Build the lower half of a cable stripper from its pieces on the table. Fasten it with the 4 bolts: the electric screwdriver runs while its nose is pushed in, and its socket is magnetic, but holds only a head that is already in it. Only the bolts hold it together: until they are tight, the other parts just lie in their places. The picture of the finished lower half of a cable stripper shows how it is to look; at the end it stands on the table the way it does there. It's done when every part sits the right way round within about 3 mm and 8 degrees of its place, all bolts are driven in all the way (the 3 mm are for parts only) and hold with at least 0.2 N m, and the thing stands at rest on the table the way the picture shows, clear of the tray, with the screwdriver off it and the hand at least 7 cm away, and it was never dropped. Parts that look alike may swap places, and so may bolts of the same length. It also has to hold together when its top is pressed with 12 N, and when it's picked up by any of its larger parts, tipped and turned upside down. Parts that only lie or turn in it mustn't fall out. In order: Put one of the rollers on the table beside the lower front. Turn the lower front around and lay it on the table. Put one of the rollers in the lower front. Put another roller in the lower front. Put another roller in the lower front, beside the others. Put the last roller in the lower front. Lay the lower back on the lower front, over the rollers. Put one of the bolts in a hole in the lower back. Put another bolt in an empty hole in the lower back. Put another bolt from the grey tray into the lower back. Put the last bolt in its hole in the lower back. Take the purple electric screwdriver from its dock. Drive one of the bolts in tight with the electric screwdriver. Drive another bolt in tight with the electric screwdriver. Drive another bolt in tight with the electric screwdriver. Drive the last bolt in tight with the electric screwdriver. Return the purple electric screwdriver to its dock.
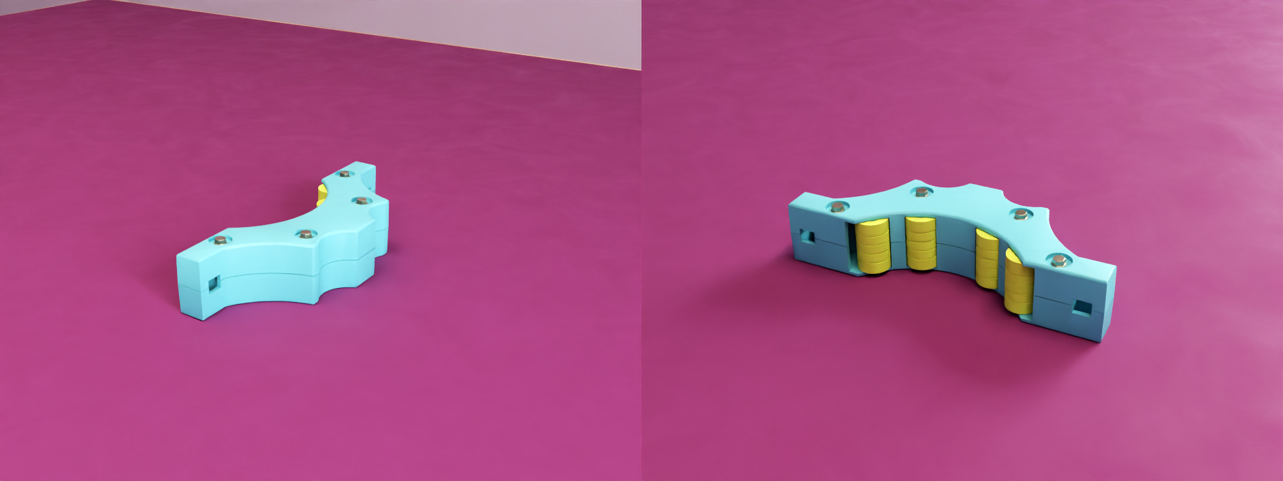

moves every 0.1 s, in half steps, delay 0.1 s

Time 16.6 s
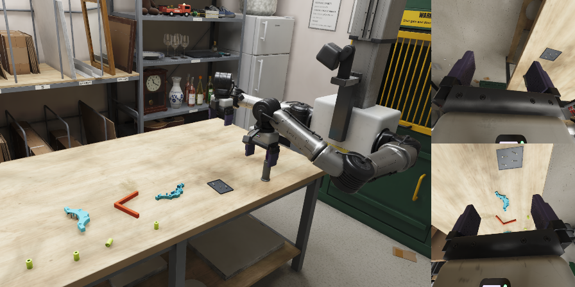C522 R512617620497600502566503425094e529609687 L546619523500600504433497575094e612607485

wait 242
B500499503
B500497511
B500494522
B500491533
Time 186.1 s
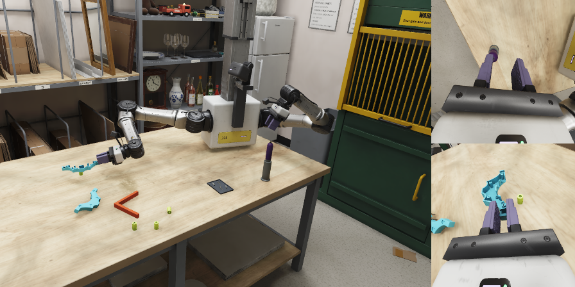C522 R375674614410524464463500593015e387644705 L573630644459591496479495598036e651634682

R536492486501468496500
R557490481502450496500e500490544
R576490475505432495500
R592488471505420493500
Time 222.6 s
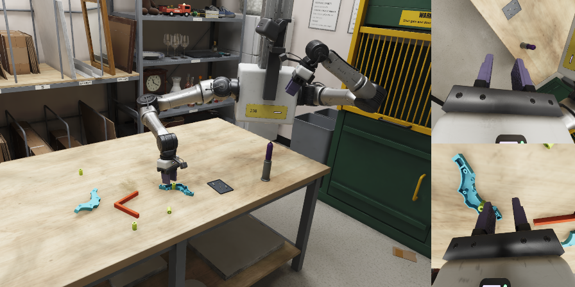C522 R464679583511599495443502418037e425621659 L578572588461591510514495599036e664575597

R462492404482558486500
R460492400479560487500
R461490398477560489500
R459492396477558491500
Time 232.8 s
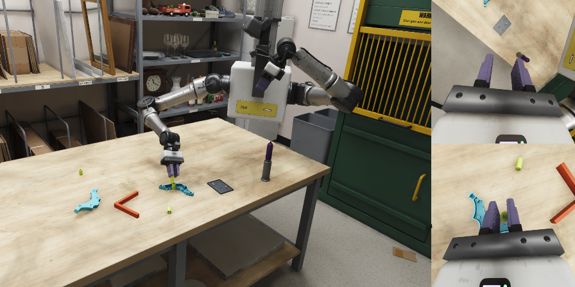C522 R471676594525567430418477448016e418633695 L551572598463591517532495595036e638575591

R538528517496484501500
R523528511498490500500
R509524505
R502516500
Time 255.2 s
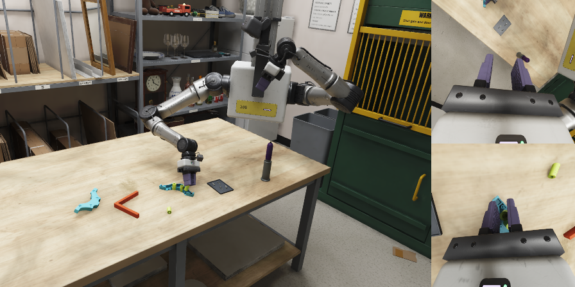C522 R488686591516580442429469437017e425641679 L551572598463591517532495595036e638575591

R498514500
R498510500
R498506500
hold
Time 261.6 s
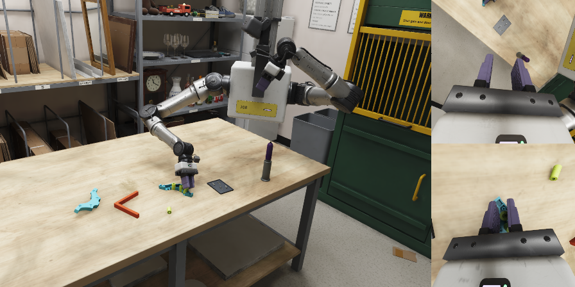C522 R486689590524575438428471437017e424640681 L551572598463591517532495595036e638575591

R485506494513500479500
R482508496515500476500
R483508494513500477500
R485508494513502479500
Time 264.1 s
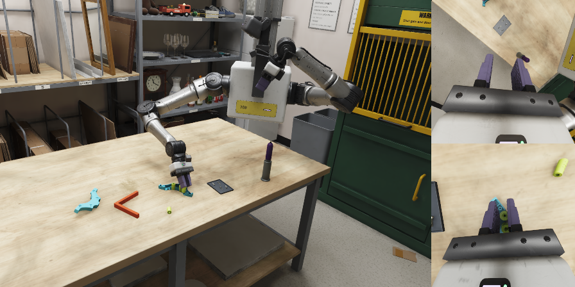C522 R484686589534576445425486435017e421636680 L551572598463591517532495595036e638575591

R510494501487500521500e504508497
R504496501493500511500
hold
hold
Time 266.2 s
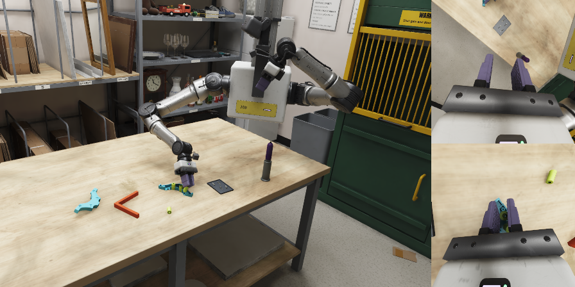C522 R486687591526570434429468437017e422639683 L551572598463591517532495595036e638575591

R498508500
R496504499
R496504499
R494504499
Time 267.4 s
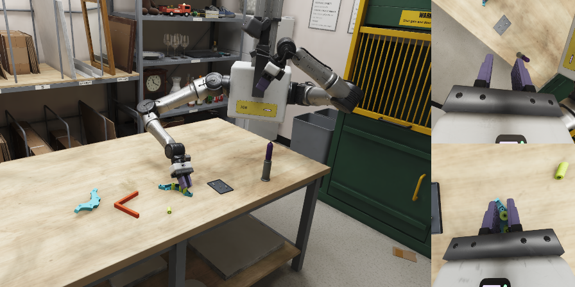C522 R483687590542570442425491434017e420634681 L551572598463591517532495595036e638575591

R490508497507500491500
R494508499502500498500
R498508502
hold
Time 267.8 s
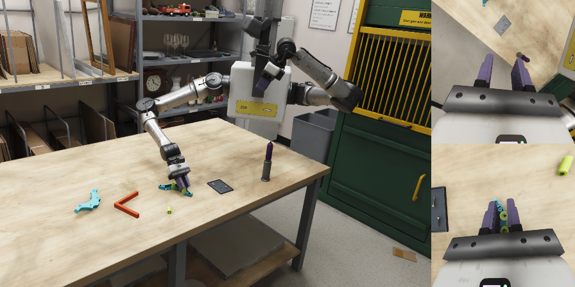C522 R482687589549568445424501435017e420632680 L551572598463591517532495595036e638575591

hold
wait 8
R500502502499500504500
R501498504499500508500
R505492505494500515500
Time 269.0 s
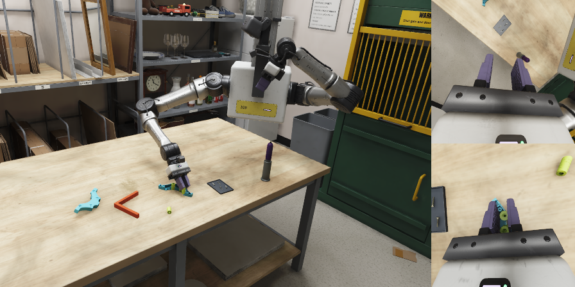C522 R482687589547569445424500435017e420632680 L551572598463591517532495595036e638575591

R509486505489498525500
R511486505484500530500
R511490505482500530500
R511492505485500524500
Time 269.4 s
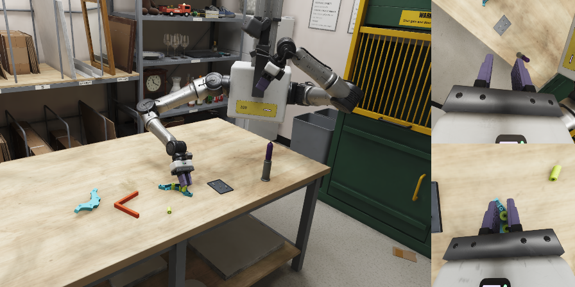C522 R484685590534571439426480436017e420634681 L551572598463591517532495595036e638575591

R508494503490500517500
R504498501
R502498498498500502500e499496496
hold
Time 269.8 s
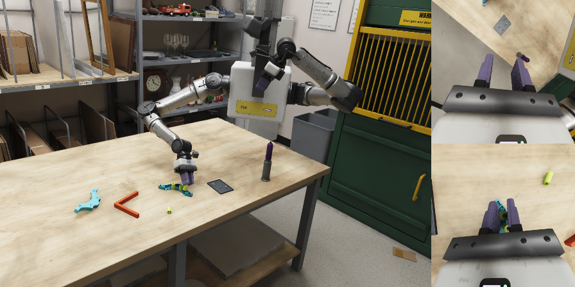C522 R486684591527570434429468437017e421637682 L551572598463591517532495595036e638575591

hold
hold
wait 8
R498504500
R498510502498500500500
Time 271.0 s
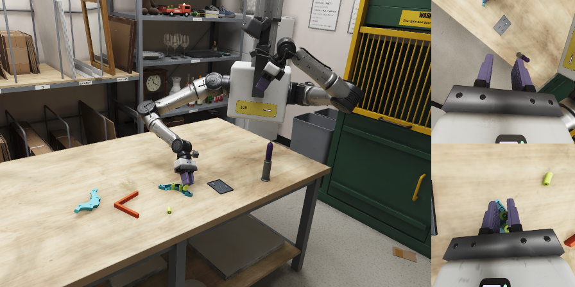C522 R486684591527570434429468437017e421636682 L551572598463591517532495595036e638575591

R500514502
R502514502498500500500
R500512500
R498512500
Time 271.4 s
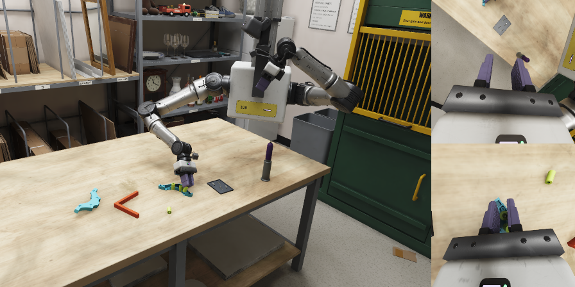C522 R486687591527569433429467438017e422637683 L551572598463591517532495595036e638575591

R496510499
hold
R496502499
R496500498
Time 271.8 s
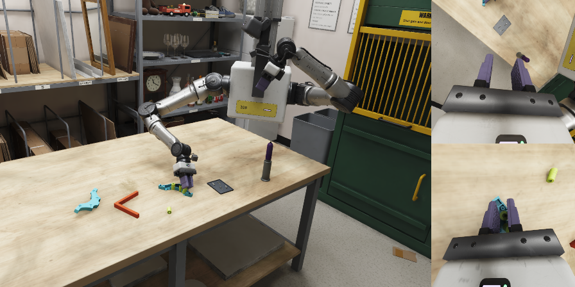C522 R485689591527569433429467438017e422638683 L551572598463591517532495595036e638575591

R496500498502500498500
R496500498502500496500
R494500497505500489500
R492502497510500481500
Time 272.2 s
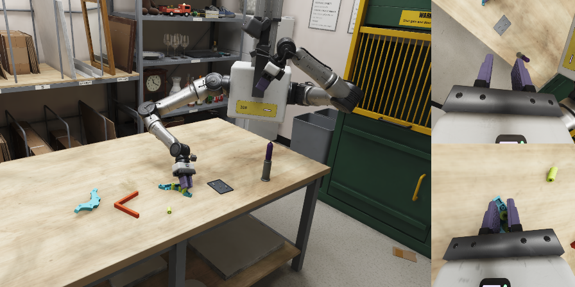C522 R484689591529569434428470437017e422637683 L551572598463591517532495595036e638575591

R491502495513500477500
R490502497513500475500
R490502497513500475500
R492502497513500477500
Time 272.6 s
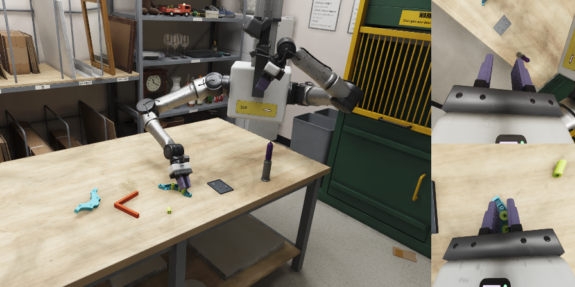C522 R482688590542569441425490435017e420633681 L551572598463591517532495595036e638575591

R494502497508500483500
hold
hold
hold
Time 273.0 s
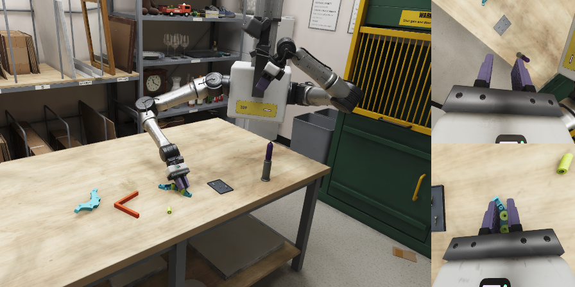C522 R481688589549567444424501435017e419630680 L551572598463591517532495595036e638575591

hold
hold
hold
hold
hold
hold
hold
hold
hold
hold
hold
hold
hold
hold
hold
hold
hold
hold
hold
hold
hold
hold
R500502500
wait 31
R500502500502500500514
R500502500502500500510
hold
hold
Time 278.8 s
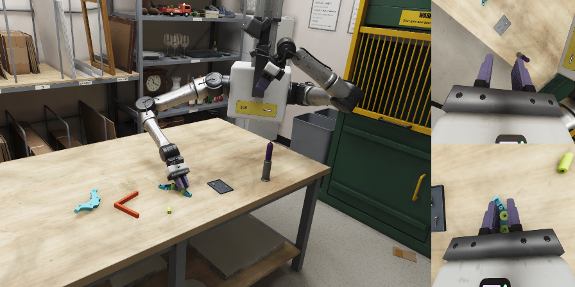C522 R481688589549567445424501435017e419630679 L551572598463591517532495595036e638575591

hold
hold
R500498500
R500492500
R500482500
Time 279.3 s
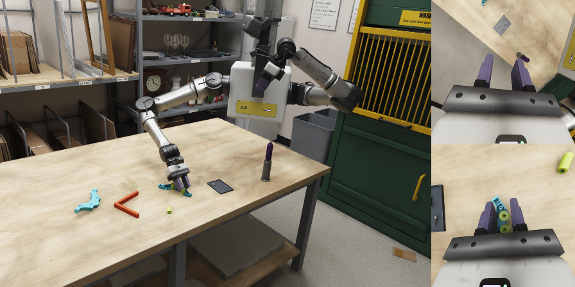C522 R481688589549568445424501435027e419630679 L551572598463591517532495595036e638575591

R499470496502502502500
R496462487505504505511
R492462467515510512500e504486468
R485468444526518517500
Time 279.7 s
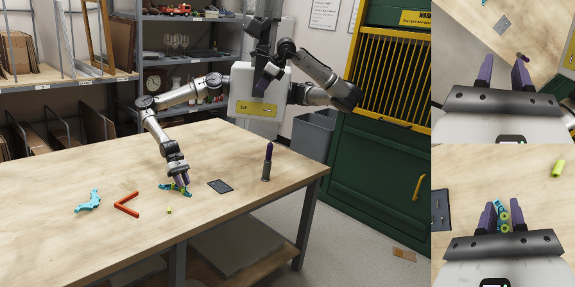C522 R480682588547569445423501436027e418628679 L551572598463591517532495595036e638575591

R478480421539528525500
R473492410549532528500
R470500403553534527500
R470506403556536523500
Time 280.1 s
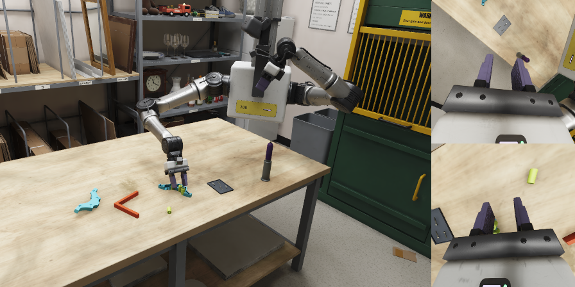C522 R477678571524588460413502452038e425627661 L551572598463591517532495595036e638575591

R472514416552532519500
R476522432545526514500
R484532454533520510500
R492536471519512507500
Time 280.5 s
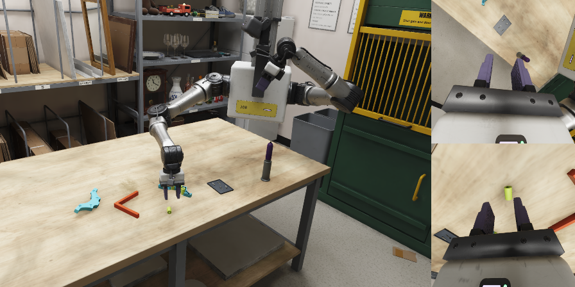C522 R471681551506600493403504474038e445626634 L551572598463591517532495595036e638575591

R498534488510506503500
R500526498
R500514500
R498506500
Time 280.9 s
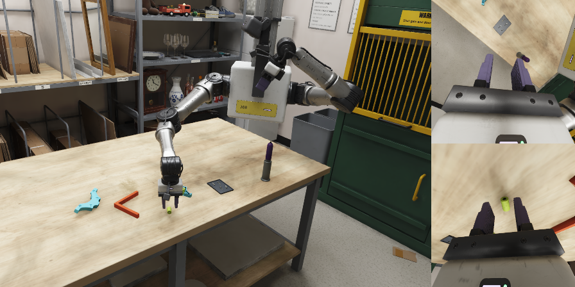C522 R471687547503600503402504481038e455627627 L551572598463591517532495595036e638575591

hold
hold
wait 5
R500504500
R500508500
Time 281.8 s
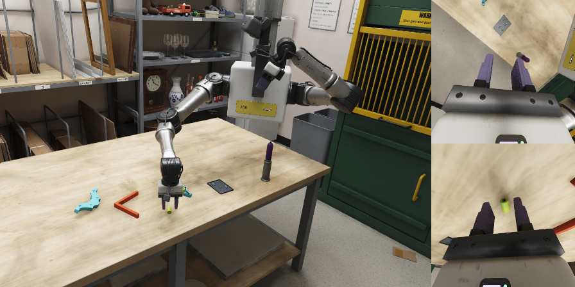C522 R470688547503600503402504481038e455627627 L551572598463591517532495595036e638575591

R500516500
R500524500
R500528500
R502526500
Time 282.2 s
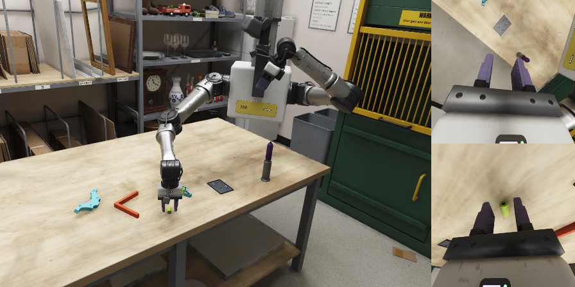C522 R470691547503600503402504481038e456629627 L551572598463591517532495595036e638575591

R502522500
R500516500
R498510500500498500489
hold
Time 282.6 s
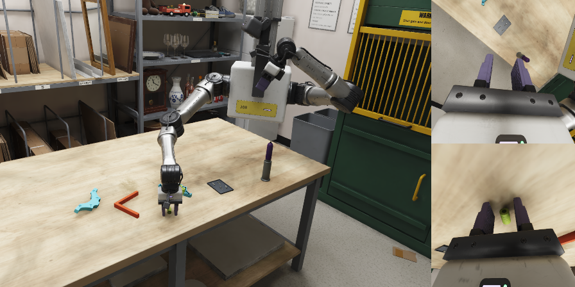C522 R470696547503600503402504481038e458631626 L551572598463591517532495595036e638575591

R500502498
R500502498500500500465
hold
hold
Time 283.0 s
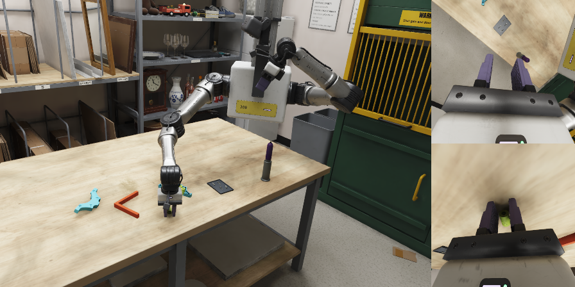C522 R470697546503600503402504480018e459631626 L551572598463591517532495595036e638575591

hold
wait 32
R500496500
R500490500
R500480500
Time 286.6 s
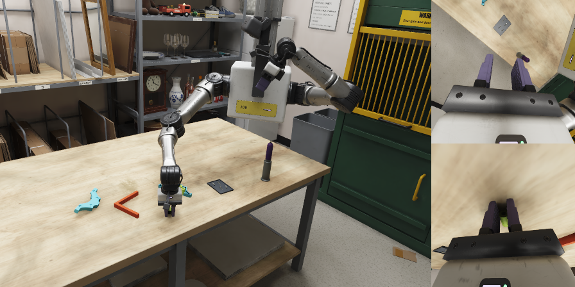C522 R470697547503600503402504480016e459631626 L551572598463591517532495595036e638575591

R500466500
R500456500
R498452500
R498456500
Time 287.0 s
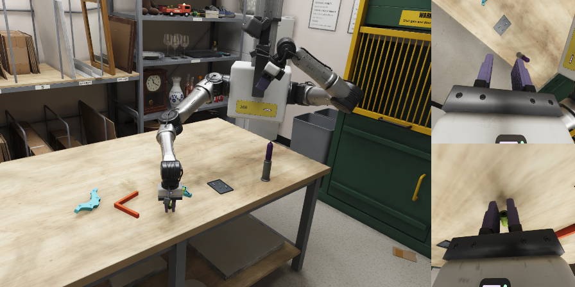C522 R470690547503600503402504480016e456628627 L551572598463591517532495595036e638575591

R498466500
R500476500
hold
hold
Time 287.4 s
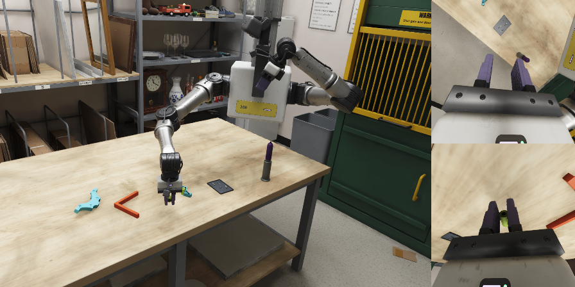C522 R470682546503600503402504480016e453625627 L551572598463591517532495595036e638575591

hold
hold
B500499499
B495494493
B487485481
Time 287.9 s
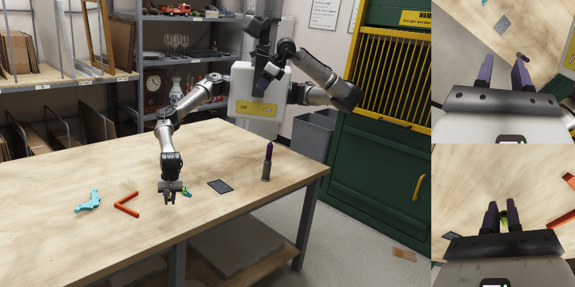C522 R470682546503600503402504480016e453624627 L551572598463591517532495595036e638575591

B479474466
B471464454
B467455447
B467450443
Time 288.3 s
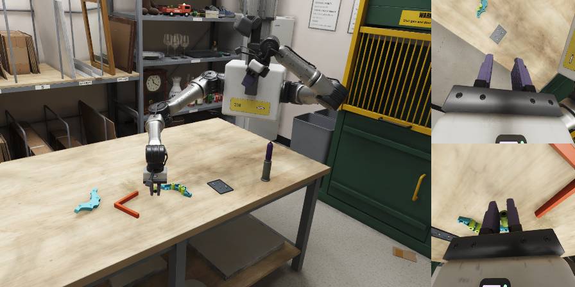C522 R448682565503600502401504489016e438624648 L533572609465591521540495591036e619575595

B468450443
B472452446
B479457453
B485467464
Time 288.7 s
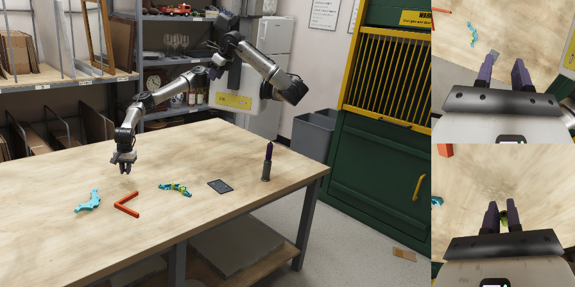C522 R408682606504600502400504506016e412625688 L499572635469591526555495583036e582575605

B491479477
R511500493 B497491490
hold
hold
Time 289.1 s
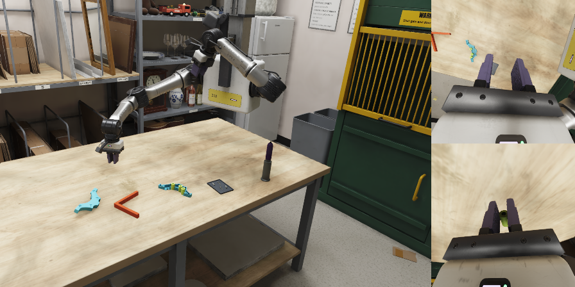C522 R390682626504600502401504514016e402625707 L484572647471591529562495579036e564575611

hold
hold
hold
hold
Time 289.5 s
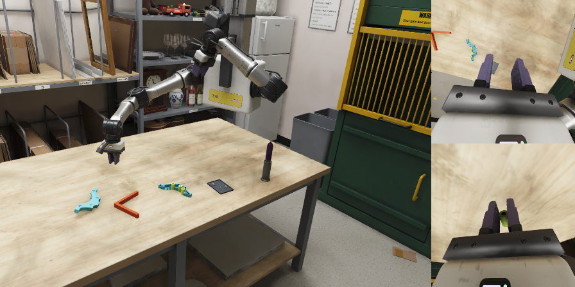C522 R392682624504600502401504513016e402624706 L485572646471591529561495579036e565575611

hold
hold
hold
hold
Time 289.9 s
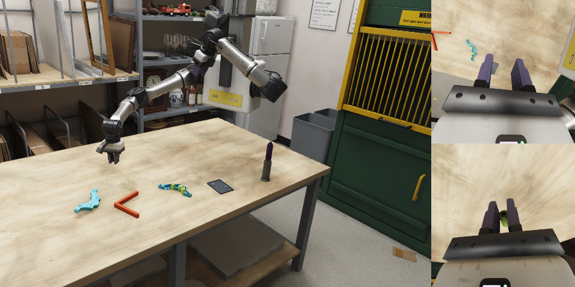C522 R392682624504600502401504514016e402624706 L485572646471591529561495579036e565575611

R506498503502506500500 L498506498500500500505
R513496508506514499500 L493516495
R524494515513530496500 L485532488502498502500
R539492523519548492500 L478550479503496504500
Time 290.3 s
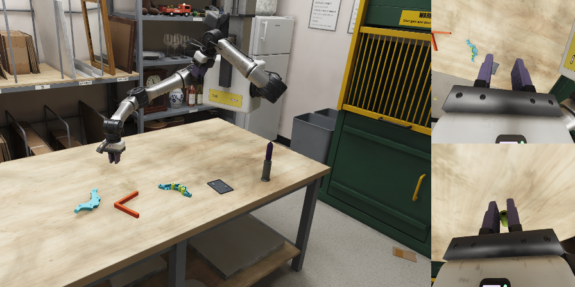C522 R393682625504600503402504518016e402624706 L484574645471591529561495579037e565576611

R559490528526564489500 L474568470505496507497
R575490526528576483500 L472582464505496507500
R589488517529582476500 L469590460505496509500
R594486504526584471500 L465592457505496509500
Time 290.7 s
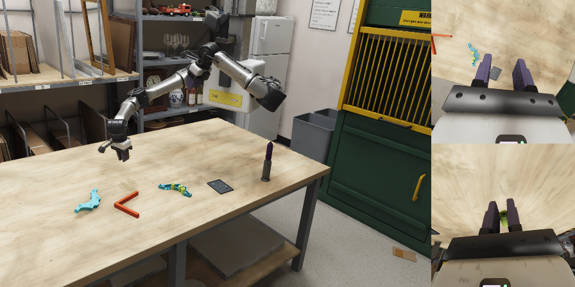C522 R403680629517597516421504561016e403626706 L479588639466589531559495580041e565587609

R599484486520584468500 L463592455505494509500e504558499
R599482468517586464500e514534504 L466592453505494509500
R593484449509586463500 L466592451505494509500e502558502
R585486438503586462500 L464594451505494507500
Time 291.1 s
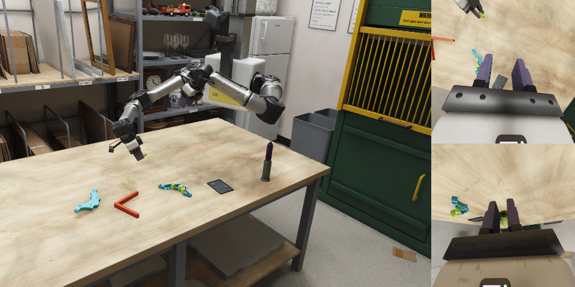C522 R421677627548587510473504596016e406631706 L471607630459585533557495582038e566601608

R567480430497580463500 L464584453505494509500
R552484426494570467500 L463592455505494509500
R538484438491556475500 L463596457503496508500
R525490459492540483500 L461598459503496508500
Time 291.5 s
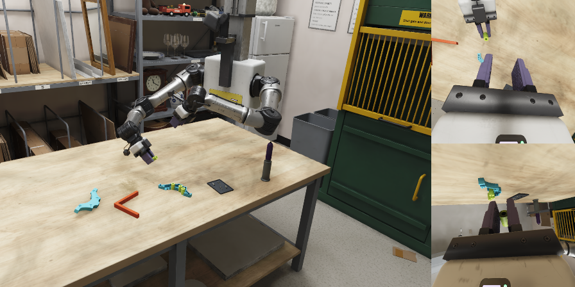C522 R434675614565572476532502595016e409640707 L463628620453581535554495584038e564614610

R511496477495524491500 L460596463505494509500e478548515
L464592467505494509500
R500498498498502500500 L469578474503496506500
L474558485501496504500
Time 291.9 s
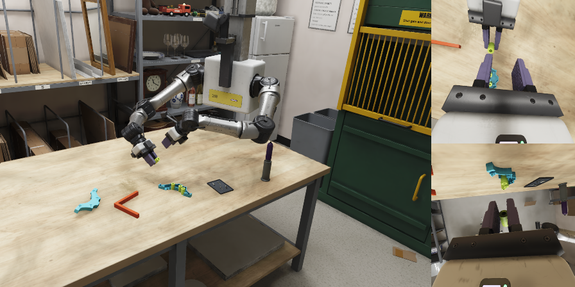C522 R437674609565566461550502586016e410643709 L455649611447577536551495586038e559625613

L476538495
L484524502500498502500
L490512503
hold
